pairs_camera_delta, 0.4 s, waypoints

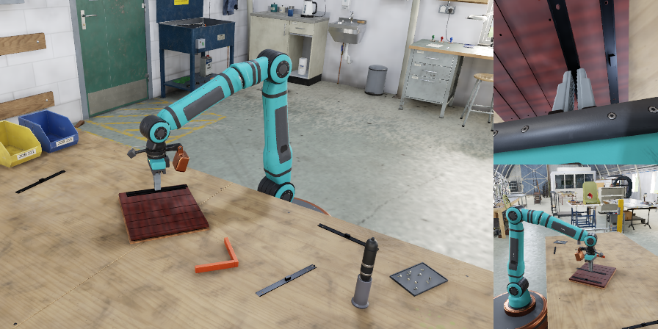R -330 79 1617, -5 90 43, -35 -42 84, 7. Base. Camera 858, 5 -90 -43

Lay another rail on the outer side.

position x=+2 y=+17 z=+7 rotation rx=+0.0 ry=-0.9 rz=-0.6 grip=-7 | base forward=+0 left=+0 turn_left=+0.0
